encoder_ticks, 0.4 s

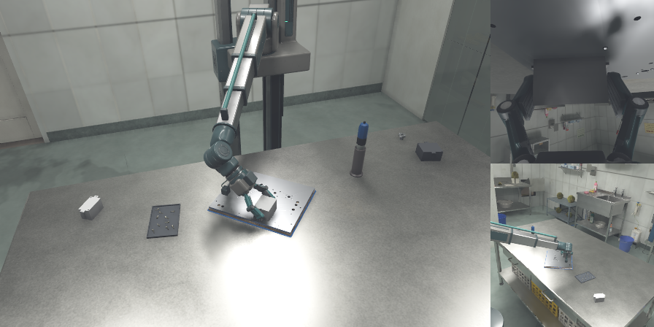R joints 26 73 162 151 48 -68 88, 820 -203 38, 47 54 -70, -75 66 1, 77. Torso joints 690. Base. Camera 1682 -464 831, -80 19 -57, 25 97 -4
2346,2882,162,151,2596,1271,3055,77,690,0,0,2048

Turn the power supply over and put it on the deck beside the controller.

2367,2924,153,142,2563,1242,3066,96,690,0,0,2048
